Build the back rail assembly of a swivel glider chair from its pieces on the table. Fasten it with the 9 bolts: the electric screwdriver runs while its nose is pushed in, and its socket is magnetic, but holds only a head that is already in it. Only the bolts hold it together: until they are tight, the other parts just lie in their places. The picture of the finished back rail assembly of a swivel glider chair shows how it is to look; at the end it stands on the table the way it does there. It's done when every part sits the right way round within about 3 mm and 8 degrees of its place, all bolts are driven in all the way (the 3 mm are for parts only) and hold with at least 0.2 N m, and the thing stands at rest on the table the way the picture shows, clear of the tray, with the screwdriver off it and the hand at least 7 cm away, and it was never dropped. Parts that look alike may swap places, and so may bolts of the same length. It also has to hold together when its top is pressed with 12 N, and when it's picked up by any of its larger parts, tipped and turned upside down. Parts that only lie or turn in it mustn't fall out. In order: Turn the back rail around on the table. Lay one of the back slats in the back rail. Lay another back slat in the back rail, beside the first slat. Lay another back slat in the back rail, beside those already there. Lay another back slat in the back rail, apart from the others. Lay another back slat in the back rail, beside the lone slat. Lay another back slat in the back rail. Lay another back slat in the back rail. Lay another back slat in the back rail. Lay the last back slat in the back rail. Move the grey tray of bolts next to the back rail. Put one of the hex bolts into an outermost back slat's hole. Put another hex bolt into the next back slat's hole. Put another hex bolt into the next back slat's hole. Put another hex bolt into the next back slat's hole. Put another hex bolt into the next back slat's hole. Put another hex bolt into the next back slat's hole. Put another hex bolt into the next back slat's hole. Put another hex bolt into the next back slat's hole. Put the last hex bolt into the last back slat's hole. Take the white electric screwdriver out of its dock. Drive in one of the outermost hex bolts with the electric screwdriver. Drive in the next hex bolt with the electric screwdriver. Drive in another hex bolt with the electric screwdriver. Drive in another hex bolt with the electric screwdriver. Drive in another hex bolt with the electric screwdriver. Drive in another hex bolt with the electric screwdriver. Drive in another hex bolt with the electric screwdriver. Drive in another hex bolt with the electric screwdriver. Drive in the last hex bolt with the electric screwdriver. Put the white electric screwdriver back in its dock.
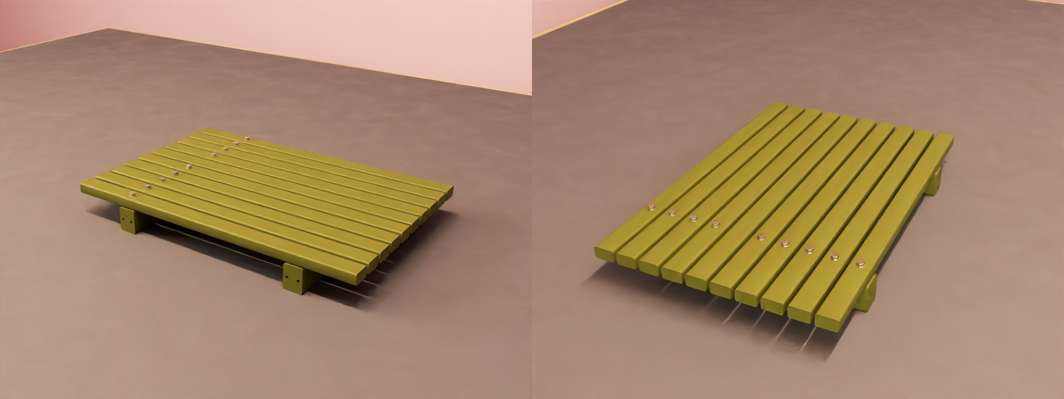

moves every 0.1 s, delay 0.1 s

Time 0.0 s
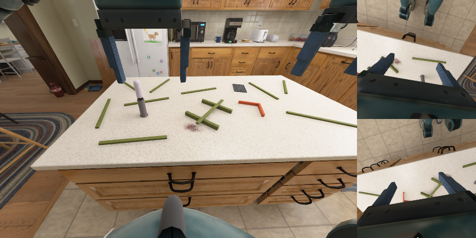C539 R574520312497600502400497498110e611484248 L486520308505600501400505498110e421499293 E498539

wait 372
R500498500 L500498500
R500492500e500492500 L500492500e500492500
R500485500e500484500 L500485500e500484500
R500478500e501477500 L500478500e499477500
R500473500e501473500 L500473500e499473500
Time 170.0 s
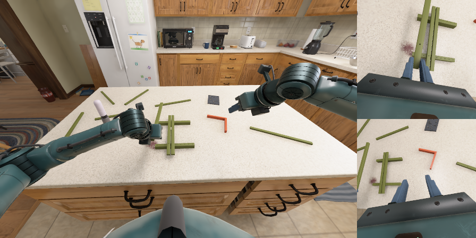C539 R559566347490578562598498518045e625540270 L474598336497584554600504500017e400569287 E498539

L517528499501499501500
L510527499
L505524500
L501520500
L499514500
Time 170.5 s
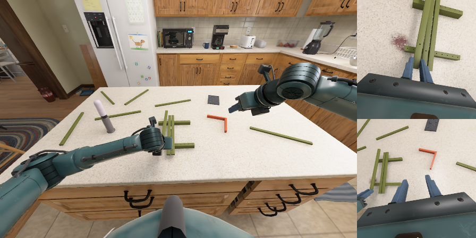C539 R559566347490578562598498518045e625540270 L480612336495584555600505501017e408576288 E498539

L499510500
L499506500
hold
hold
hold
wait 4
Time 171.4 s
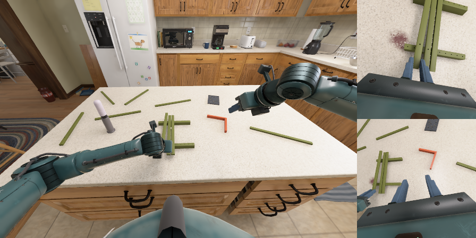C539 R559566347490578562598498518045e625540270 L480616336495584555600505501017e408577287 E498539

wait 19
L500500500
L500501500
L500503499
L500505499
L500505499
L500505498
L500505498
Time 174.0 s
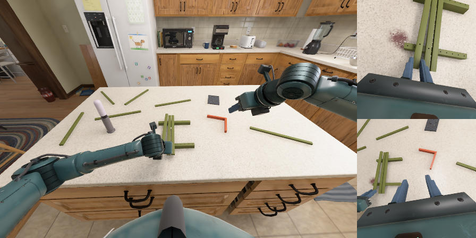C539 R559566347490578562598498518045e625540270 L480617335495584555600505501017e408578286 E498539

L500505499
L500505500
L500504500
L500503500
L500503500
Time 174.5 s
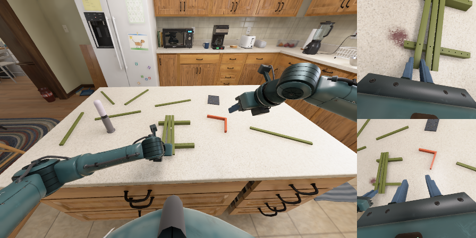C539 R559566347490578562598498518045e625540270 L480620335495584555600505501017e407579286 E498539

L500503499
L500503499499500500500
hold
hold
hold
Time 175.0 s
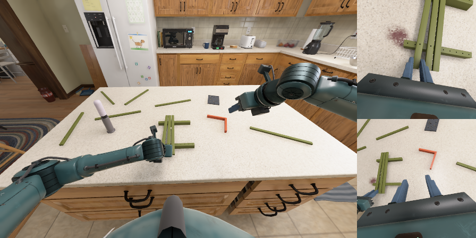C539 R559566347490578562598498518045e625540270 L480621335495583555600505501017e407580285 E498539

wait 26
L499501500498501500500
hold
hold
L500501501
hold
hold
hold
hold
hold
hold
hold
hold
hold
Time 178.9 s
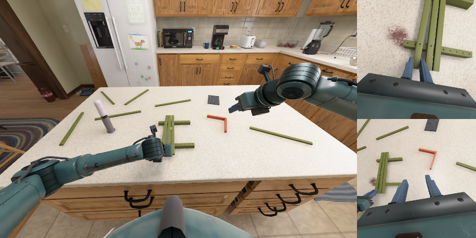C539 R559566347490578562598498518045e625540270 L480621335495584554600505500017e407579285 E498539

hold
hold
hold
hold
hold
L500501500499500499500
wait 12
L499501500499500500515
L499501500499500500504
L499500501
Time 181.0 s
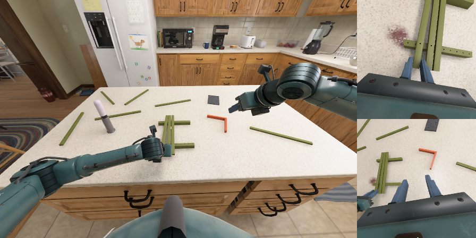C539 R559566347490578562598498518045e625540270 L480622335496584554600505500025e407579285 E498539

L500498501
L500497501
L500496500
L500495500
L500492501
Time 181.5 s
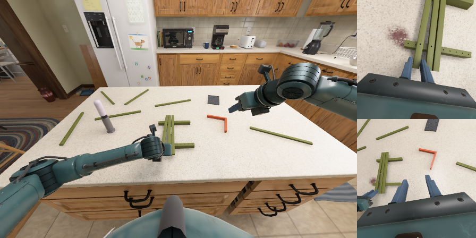C539 R559566347490578562598498518045e625540270 L480620335496584553600504500021e407579285 E498539

L500490501
L498491500499498500500
L496494499499495500500
L493497499
L489499499500498500500
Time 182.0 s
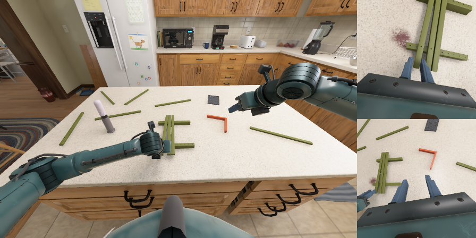C539 R559566347490578562598498518045e625540270 L479616335494585553600504504021e407577286 E498539

L485501500
L483502500
L486504499
L492507499
L497509500
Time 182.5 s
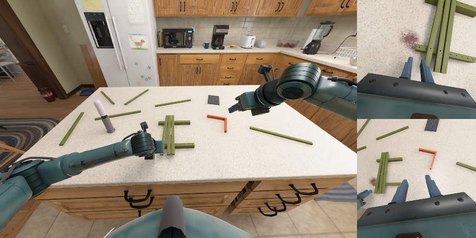C539 R559566347490578562598498518045e625540270 L471617335493585552600505505021e401576283 E498539

L500510500
L503507500
L507503501
L508501501
L508500500
